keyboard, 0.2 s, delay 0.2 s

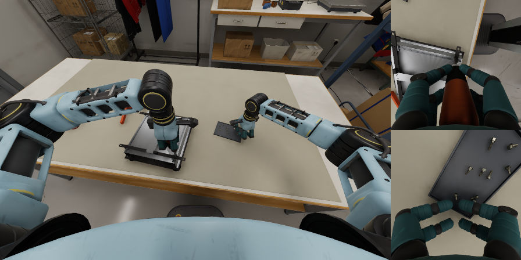R 249 593 392, 0 100 0, -24 0 97, 8, tips 19 -12 109, 19 12 109, -19 12 109, -19 -12 109. L -85 401 223, -1 100 -2, -1 -2 -100, 11, tips 19 13 129, 19 -13 130, -19 -5 130, -19 5 129. Base. Head 0 55. Camera 606, 0 82 57, 100 0 0

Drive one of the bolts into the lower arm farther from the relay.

L> x10
